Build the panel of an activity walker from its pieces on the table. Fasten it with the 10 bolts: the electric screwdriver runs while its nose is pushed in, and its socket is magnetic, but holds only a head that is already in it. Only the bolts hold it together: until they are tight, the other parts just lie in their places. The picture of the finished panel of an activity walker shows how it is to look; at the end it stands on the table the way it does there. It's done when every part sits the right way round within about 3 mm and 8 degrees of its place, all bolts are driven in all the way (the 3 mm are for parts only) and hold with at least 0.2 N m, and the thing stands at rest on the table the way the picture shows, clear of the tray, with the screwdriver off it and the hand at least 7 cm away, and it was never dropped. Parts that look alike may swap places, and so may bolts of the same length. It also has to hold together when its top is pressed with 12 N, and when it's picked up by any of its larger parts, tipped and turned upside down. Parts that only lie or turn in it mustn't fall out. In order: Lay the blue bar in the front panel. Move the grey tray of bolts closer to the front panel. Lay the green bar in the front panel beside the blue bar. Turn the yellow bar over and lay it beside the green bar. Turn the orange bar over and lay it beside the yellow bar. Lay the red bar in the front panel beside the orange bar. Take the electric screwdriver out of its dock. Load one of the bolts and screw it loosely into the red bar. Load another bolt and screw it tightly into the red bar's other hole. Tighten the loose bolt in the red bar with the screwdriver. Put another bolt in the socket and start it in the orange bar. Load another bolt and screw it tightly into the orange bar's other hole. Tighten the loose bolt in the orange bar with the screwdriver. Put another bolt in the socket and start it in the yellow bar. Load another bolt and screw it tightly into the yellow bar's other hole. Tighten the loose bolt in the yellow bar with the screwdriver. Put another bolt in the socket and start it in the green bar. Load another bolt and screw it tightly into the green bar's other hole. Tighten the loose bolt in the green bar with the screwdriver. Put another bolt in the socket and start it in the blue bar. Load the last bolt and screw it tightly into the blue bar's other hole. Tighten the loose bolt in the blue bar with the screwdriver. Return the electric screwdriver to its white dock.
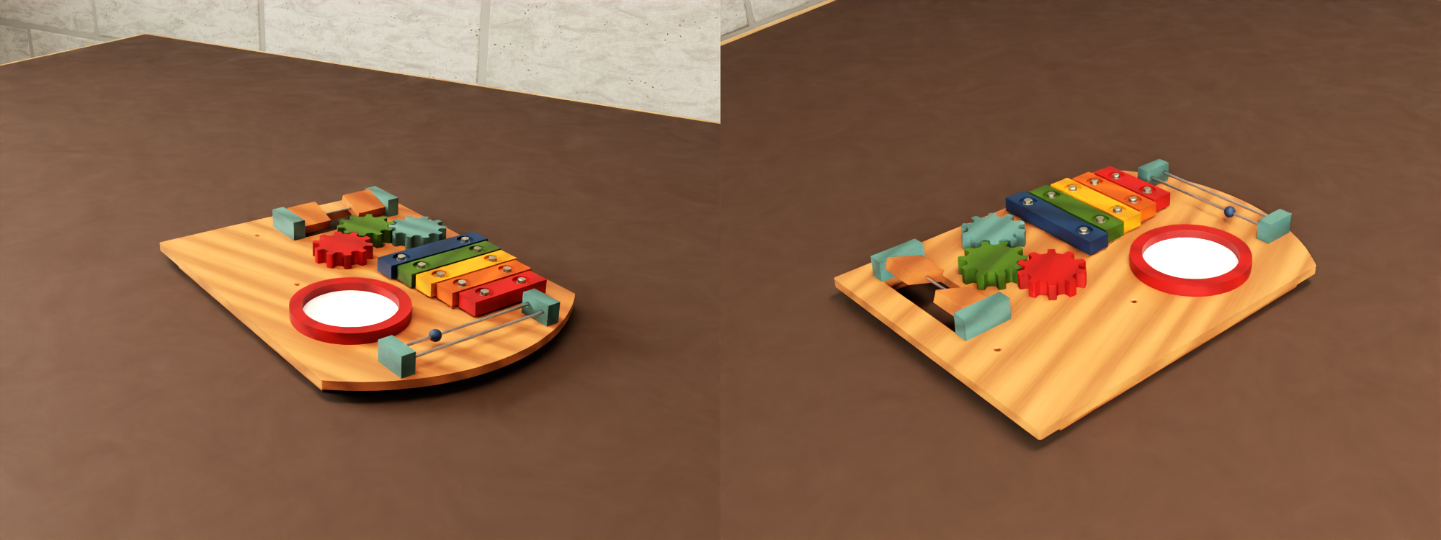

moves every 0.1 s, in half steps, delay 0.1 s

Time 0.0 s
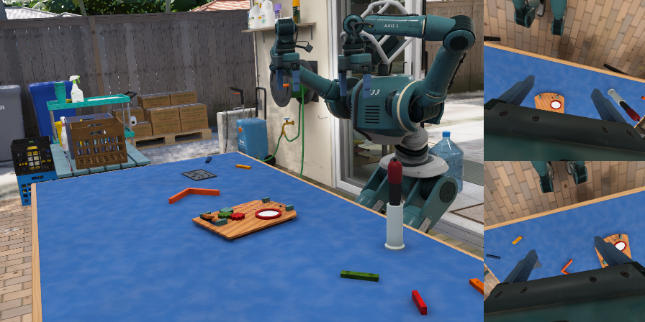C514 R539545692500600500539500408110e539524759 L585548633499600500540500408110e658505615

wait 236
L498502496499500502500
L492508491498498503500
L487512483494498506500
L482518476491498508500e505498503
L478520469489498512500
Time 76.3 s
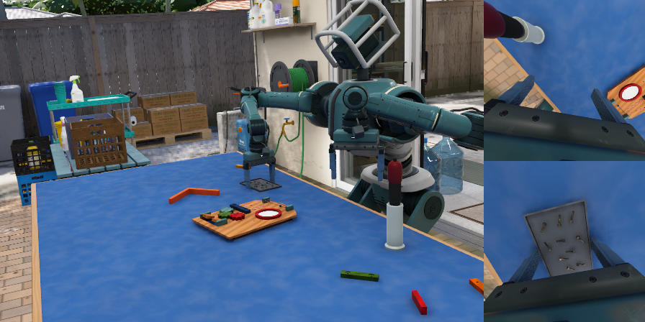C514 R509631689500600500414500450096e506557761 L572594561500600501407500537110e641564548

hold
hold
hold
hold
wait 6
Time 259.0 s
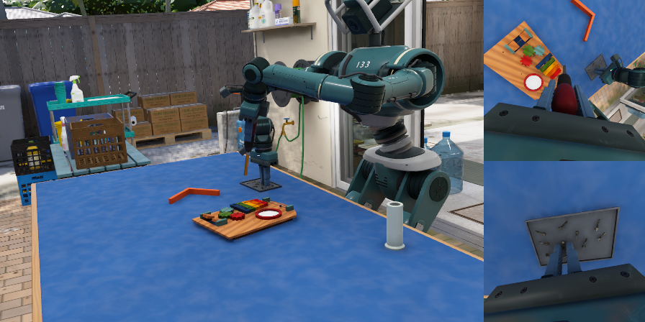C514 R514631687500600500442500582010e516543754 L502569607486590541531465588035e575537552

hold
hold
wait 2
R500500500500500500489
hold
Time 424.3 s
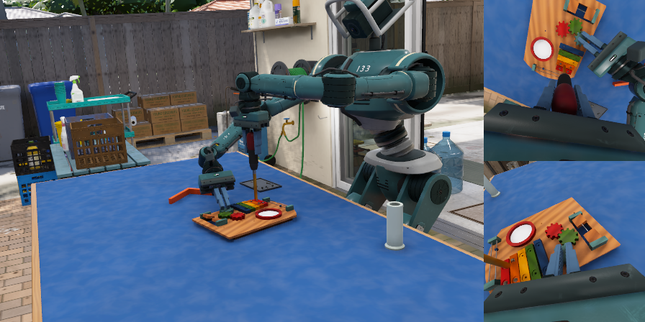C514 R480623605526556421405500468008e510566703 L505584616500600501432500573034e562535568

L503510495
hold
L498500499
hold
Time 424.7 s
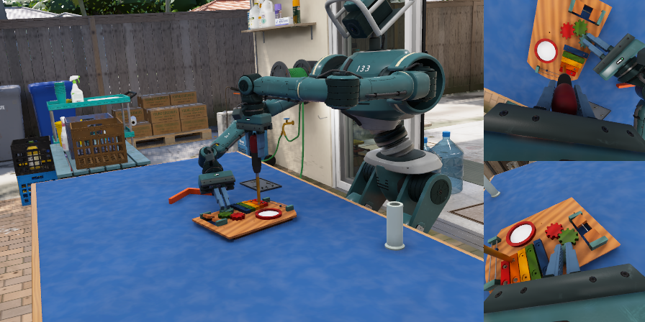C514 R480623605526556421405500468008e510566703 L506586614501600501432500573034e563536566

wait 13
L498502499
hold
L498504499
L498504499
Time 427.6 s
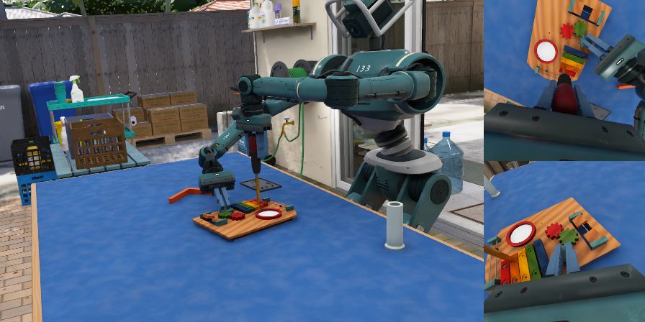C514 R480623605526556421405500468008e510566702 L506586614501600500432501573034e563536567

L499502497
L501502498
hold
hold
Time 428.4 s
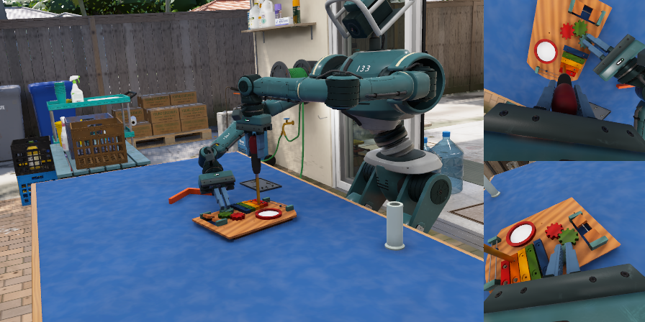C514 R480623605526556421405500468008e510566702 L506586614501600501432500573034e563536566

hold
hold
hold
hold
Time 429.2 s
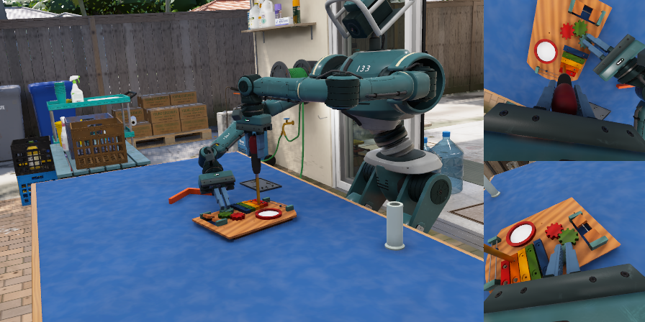C514 R480623605526556421405500468008e510566702 L506586614501600501432500573034e563536566

hold
hold
L500506500
L500510500
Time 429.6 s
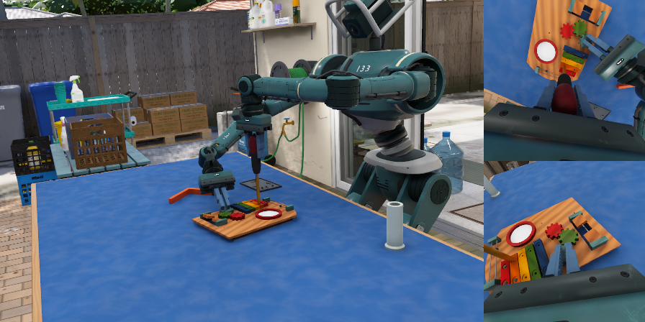C514 R480623605526556421405500468008e510566702 L506586614501600501432500573034e563536566

L498514499
L498516499
L498516499
L499516502
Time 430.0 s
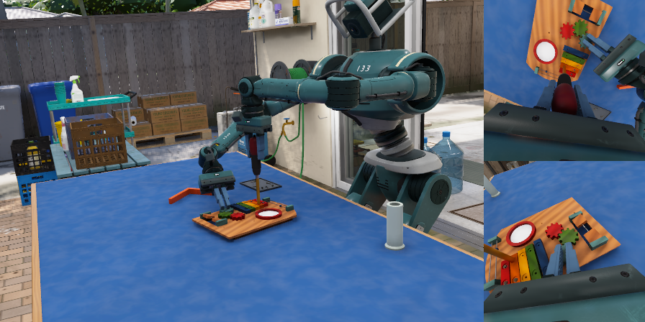C514 R480623605526556421405500468008e510566702 L506588614501600501431500573034e563536566

L497512501
hold
L498510499
hold
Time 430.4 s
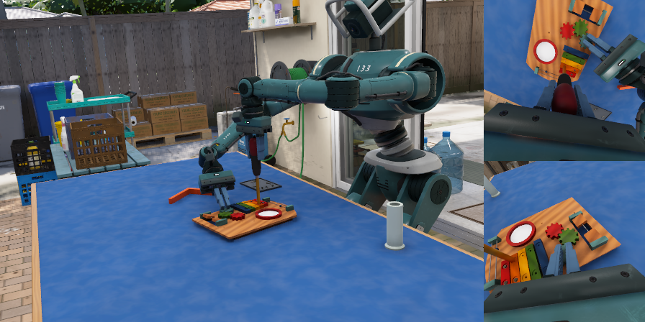C514 R480623606526556421405500468008e510566702 L506588614501600500432500573034e563537566

hold
hold
L498510499
L498512499
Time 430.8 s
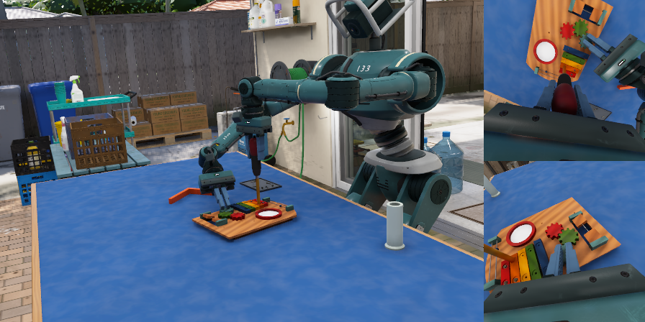C514 R480623606526556421405500468008e510566702 L506588614501600500432500573034e563537566

hold
hold
hold
hold
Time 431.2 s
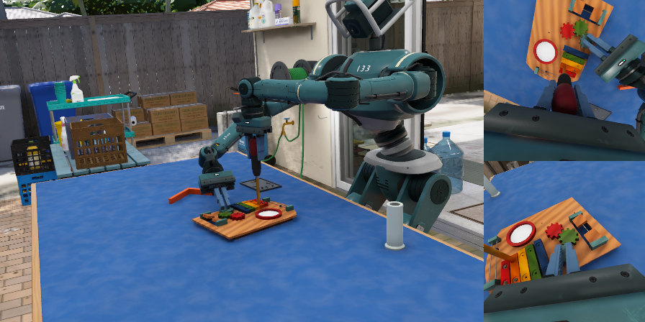C514 R480623606526556421405500468008e510566702 L506588614501600500432500573034e563537566

L500510500
hold
hold
L498510499
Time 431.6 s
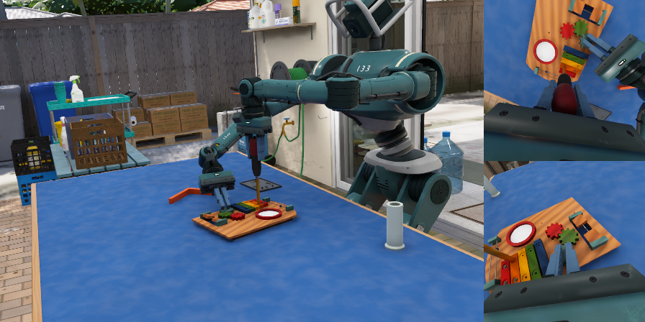C514 R480623606526556421405500468008e510566702 L506588614500600500432500573034e563537566

L498512499
hold
hold
hold
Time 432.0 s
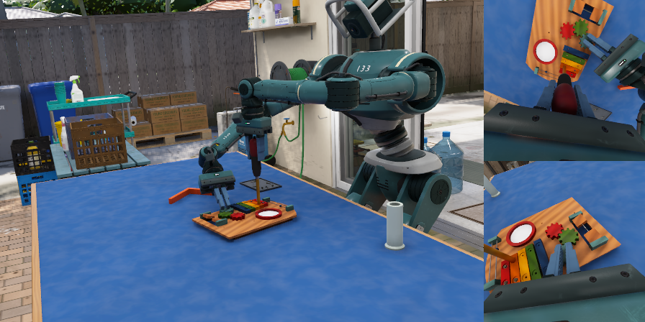C514 R480623606526556421405500468008e510566702 L506588614501600500432500573034e563537566

hold
hold
hold
hold
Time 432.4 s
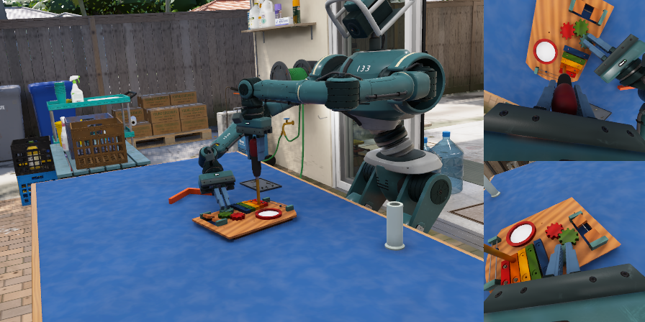C514 R480623606526556421405500468008e510566702 L506589614501600501431500572034e563537566

hold
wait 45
L498506499
L499498497
L499488497
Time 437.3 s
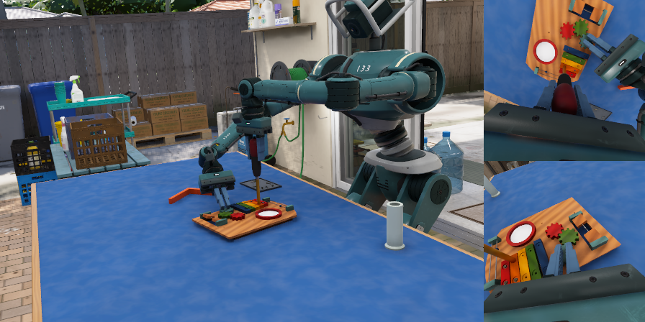C514 R480623606526556421405500468008e510566702 L506588614501600500432500573034e563537566

L499478497
R500510504 L498464499
R500492509 L497460501
R496472519 L497470501
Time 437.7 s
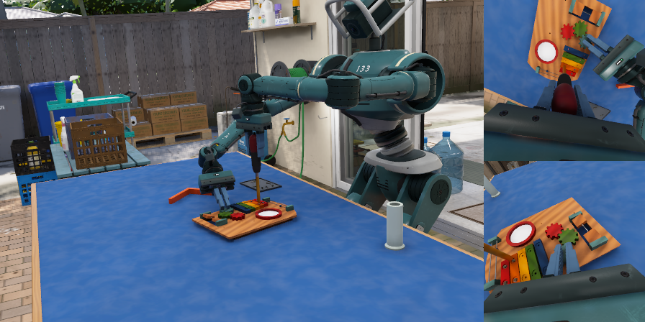C514 R480623606526556421405500468008e510566703 L506584614501600501432500573034e563535566

R488452541503498502500 L498482499
R487450568506496506500
R496466588512490516500e486448582
R511486594517482526500
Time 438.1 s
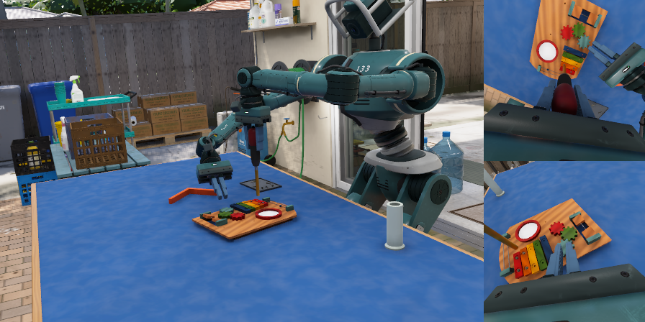C514 R478615614526559423405499467008e507560712 L506580613501600501432500573034e563533566

R522500600522476533500
R527508603525472537500
R529510604528470536500
R529508606529468535500e512444560
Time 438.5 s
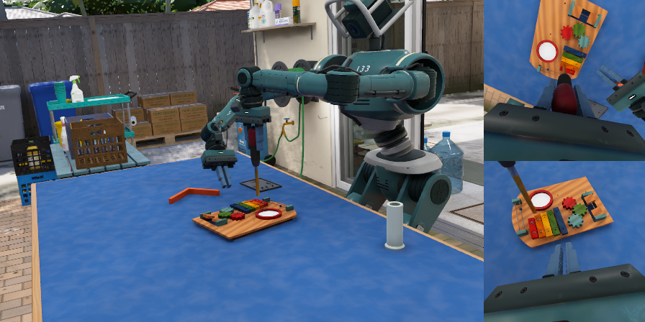C514 R481614634522574437413485453008e507549729 L506580614501600501432500573034e563533566

R529508606531466531500 Le499506502
R528508605532464529500e515454550
R528512605533462528500
R525502606532462525506
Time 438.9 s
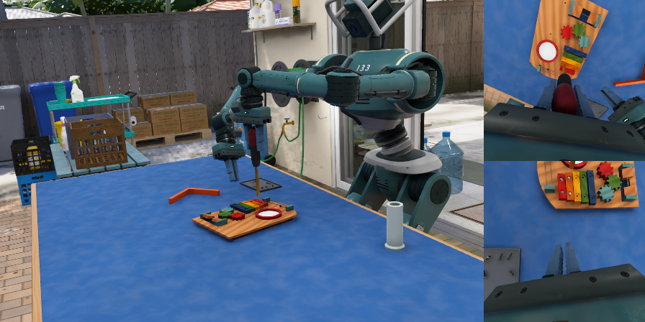C514 R487616656515590458432478430008e510539742 L506581614501600501432500573034e563534566

R530506609534462521500
R527504607533462519500
R526506604534460517497
R524512599532464513500e527500541
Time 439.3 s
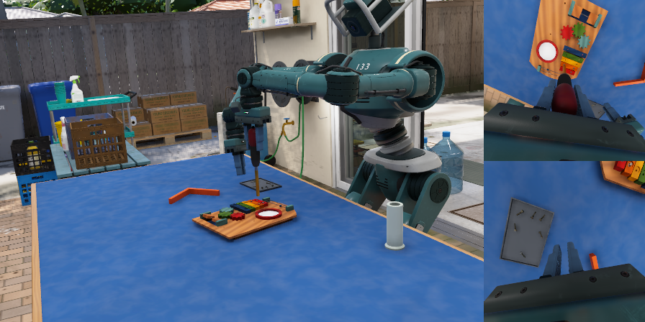C514 R492616678507598482457486411014e515533752 L506580614501600501432500573034e563533566

R522522584525474509500
R518530565516484504500
R513532546508492502500e517520526
R510532531
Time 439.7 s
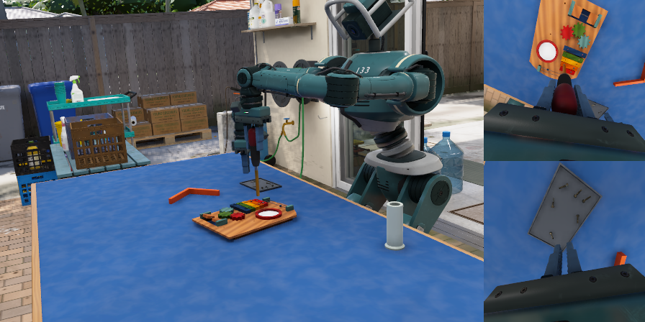C514 R497620695501600499475500403011e520534760 L506580614501600501432500573034e563534566

R505520516
hold
hold
hold
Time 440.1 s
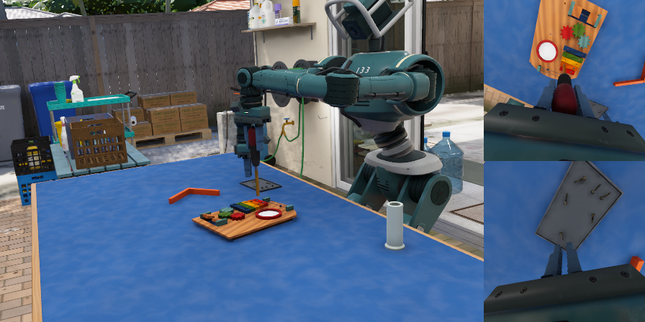C514 R498624700501600501477501403011e522537763 L506580613501600501432500573034e563534566

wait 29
R504504500
R506508501500500500503
R507510499
R507510499500498500495
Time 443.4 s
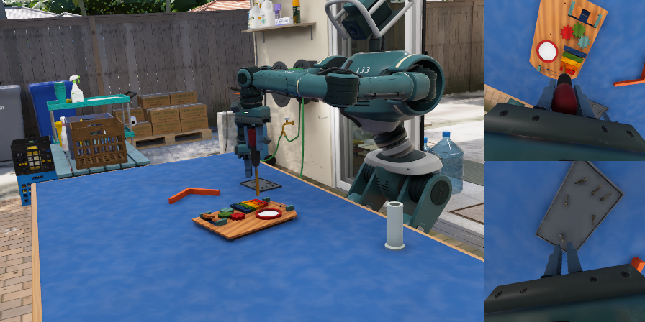C514 R499625700501600501477501403014e522537763 L506580614501600501432500573034e563534566

R507510499
R506510501
R504510500
R503510499
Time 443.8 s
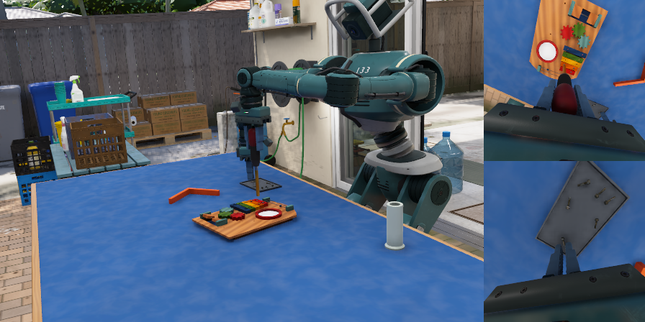C514 R500627700501600501477501403008e522538762 L506580614501600501432500573034e563534566

R503512499
R502510501
R500510500
R499508497
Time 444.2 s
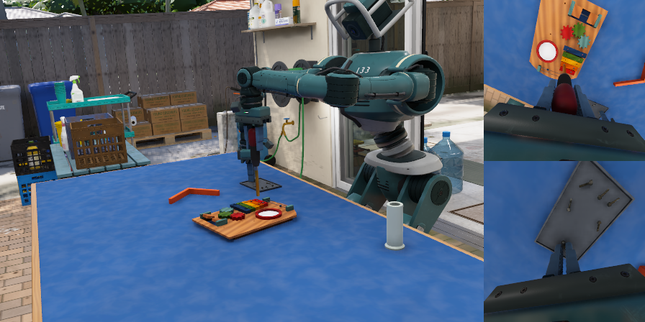C514 R501630700501600501477501403008e521539762 L506580614501600501432500573034e563534566

R501506498
R500504500
R500506500
R500500500
hold
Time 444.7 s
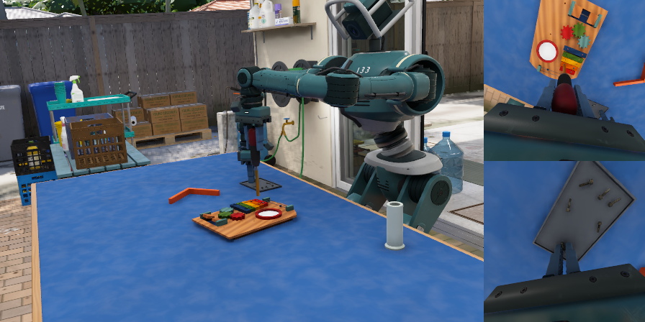C514 R501631699500600501477501403007e521539761 L506580614501600501432500573034e563534566

hold
hold
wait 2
R500500500500500500493
hold
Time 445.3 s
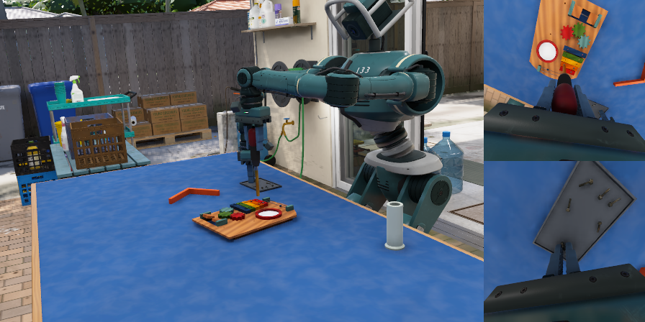C514 R501631699501600501477501403006e521539761 L506580614501600501432500573034e563534566

hold
hold
hold
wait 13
R501486498494508499500 L499496502503510502500
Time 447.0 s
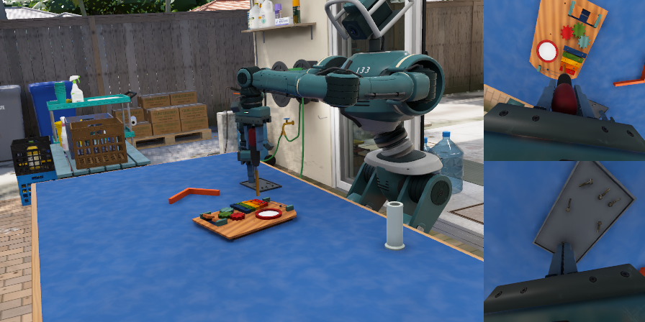C514 R501631699501600501477501403002e521539761 L506580614501600501432500573034e563534566

R499464493484518496500 L497494501510522503500
R495446468472532489500 L495492502515536506500
R491440435462542481500 L492490502517546510500
R485450409458548474500 L491490504518552513500
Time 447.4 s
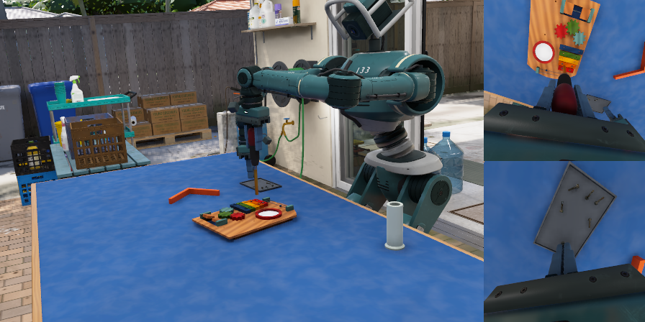C514 R500624697504599490465492407002e524538765 L505580614499600507443494582034e564535565

R481466395458550469500 L492488502519552515500
R479480387458550465500 L490488501520552518500
R476490385460548461500e466522455 L490486501519552520500
R476496385460544457500 L491488504518552522500
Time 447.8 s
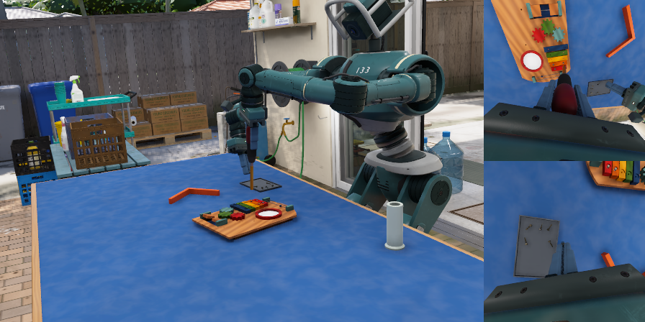C514 R497616676515590458432479430002e521540761 L503578614494597521478478595034e567539561

R475498387461542455500 L490488506517550523500
R475500389464538454500 L490492510515546522500
R477498395467532456500 L488496516513542521500
R489500413478522467500 L489504519509528517500
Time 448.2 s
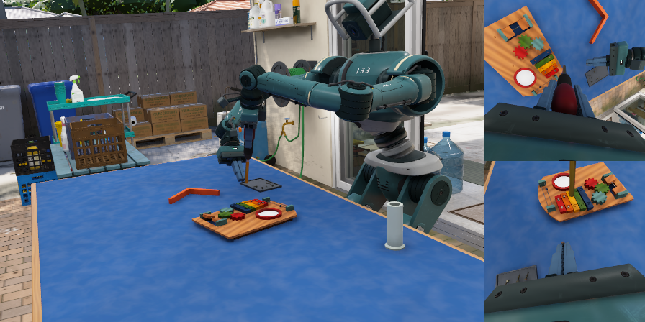C514 R492616652524568431410490459002e514549750 L501576615489593536517466593034e569543558

R502504436489512482500 L492510523
R507504463496504495500 L496508519501502503500
R506502485 L498504508
hold
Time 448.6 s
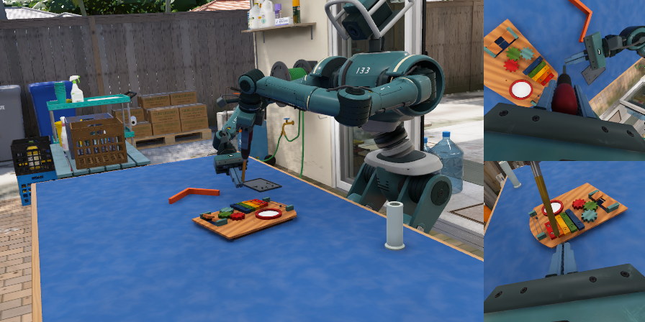C514 R491616638526556422405501469002e511556741 L499578619487590541531465588034e568545559

hold
hold
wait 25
L499498502
L494502503
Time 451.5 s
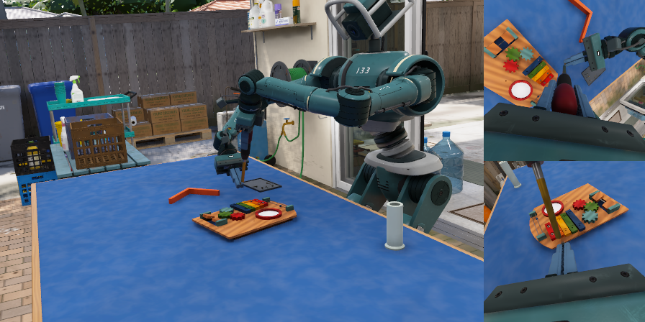C514 R491616638526556422405501469002e511556741 L499578619487590541531464588034e568545559

L488506505
L490508506
R500498500 L495506504
L497502505
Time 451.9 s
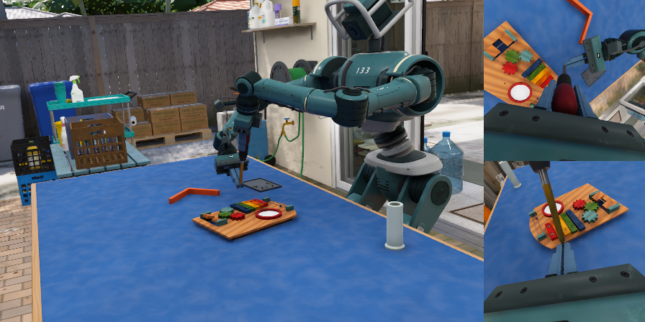C514 R491616638526556422405501469002e511556741 L497579620487590541531464588034e567546561

L499498506
hold
L502500504
L504502498
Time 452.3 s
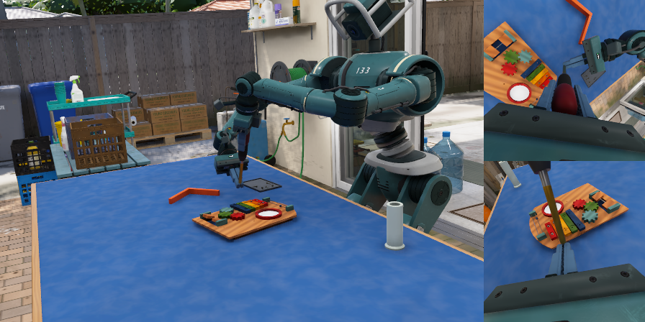C514 R491616638526556422405501469002e511556741 L496579621487590541531465588034e567546561

L503504495
L502502497
L502500501501498498500
L502498505500492496500
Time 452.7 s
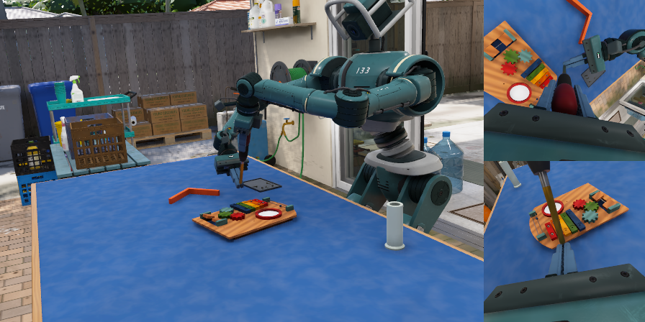C514 R491616638526556422405501469002e511556741 L497580621487590541531464588034e567546560

L499498506504478489500
L498500503508454477500
L499502502512430467500
L499502502513416461500
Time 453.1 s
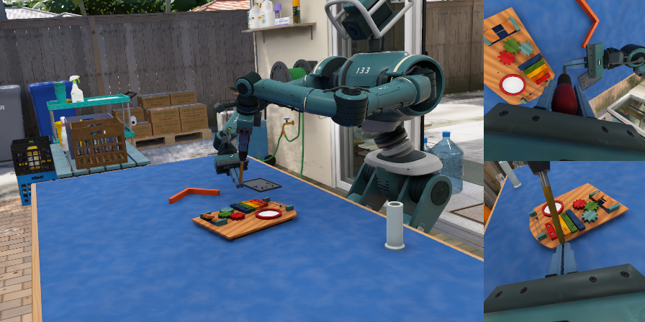C514 R491616638526556422405501469002e511556741 L497579621487590541505459591034e567546561

L499502502515412458500
L499502502515412458500
L499500502514412460500
L500498500514412460500
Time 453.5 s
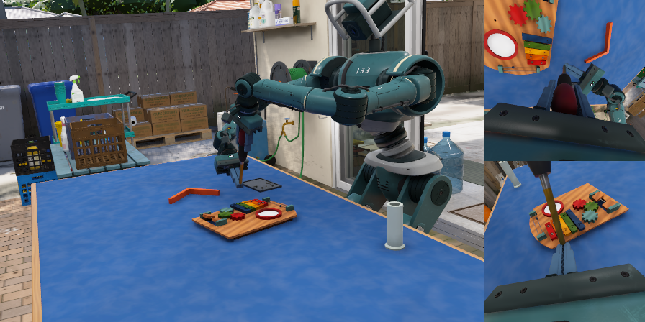C514 R491616638526556422405501469001e511556741 L497580621487590541440460569034e567545561

L500500500514420464500
L500500500508450477500
L499500502505480491500
hold
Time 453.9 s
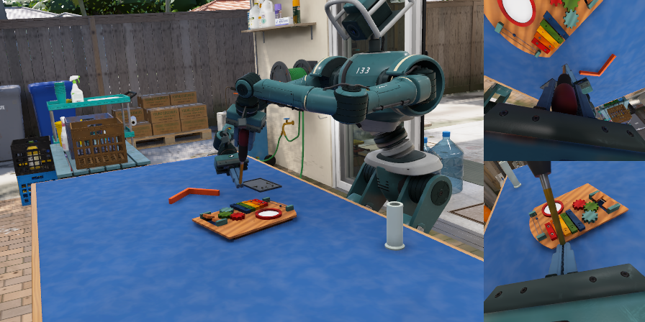C514 R491616638526556422405501469002e511556741 L497580622487590542409472531034e567544561

hold
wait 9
L500498500501502503500
L499500502499510506500
R501500498500500500514 L499500502500518509500
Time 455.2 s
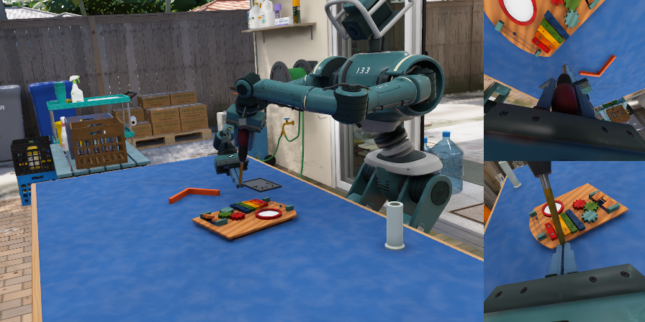C514 R491616638526556422405501469002e511556741 L497580622487590542409472531034e567544561

R500500500500500500510 L499500502499514506500
L502500501500506504500
hold
L501496498
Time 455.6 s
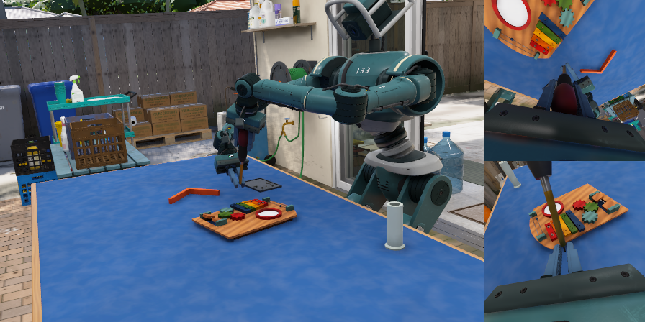C514 R491616638526556422405501469012e511556741 L497580622487590542414469539034e567544561

L504482489498502499500
L507470479491506500500
L513476468473518499500
L519494467456530496500
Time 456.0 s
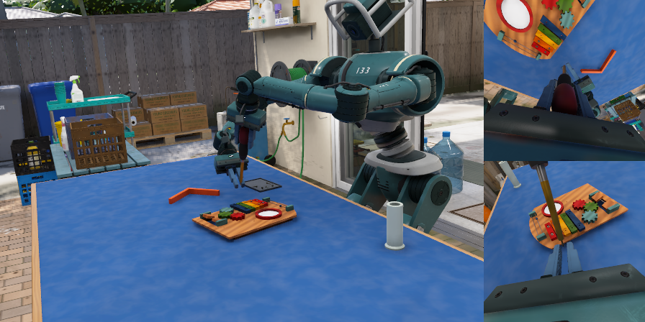C514 R491616638526556422405501469012e511556741 L498577620488591540414470542034e567542560

L520508468448538494500
L518516469451536493500
L514526476465526492500
L508532486481514494500
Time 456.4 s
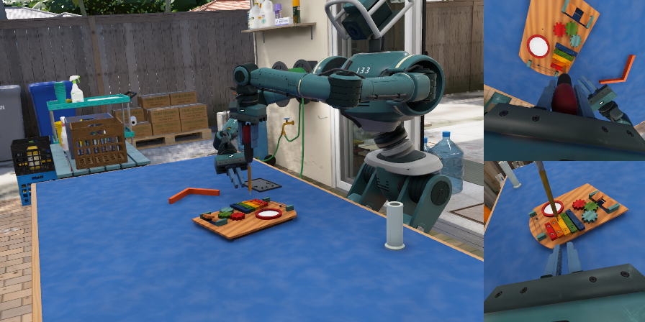C514 R491616638526556422405501469012e511556741 L502578613498600510427492568034e564534565

L504524493492506498500
hold
hold
hold
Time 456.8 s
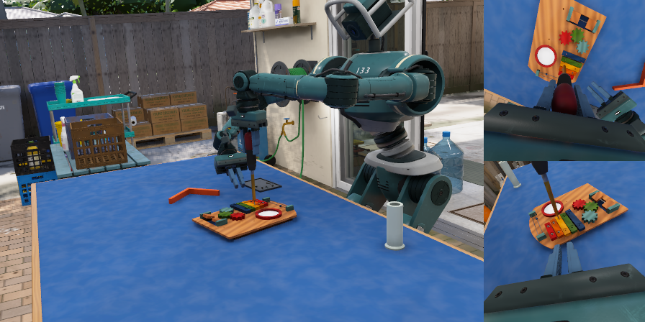C514 R491616638526556422405501469012e511556741 L503583611501600501432500573034e563535567

hold
hold
hold
hold
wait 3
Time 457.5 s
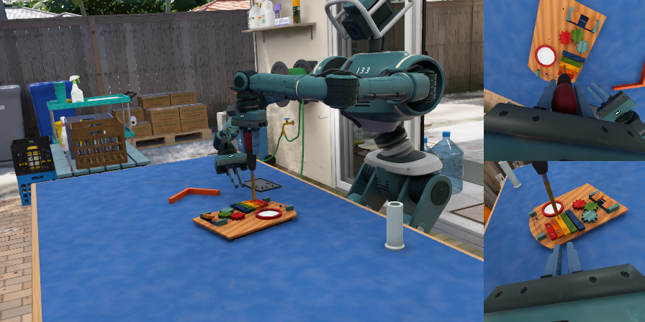C514 R491616638526556422405501469012e511556741 L503582611501600501431500573034e563535567

hold
hold
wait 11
L500500500
L501502498
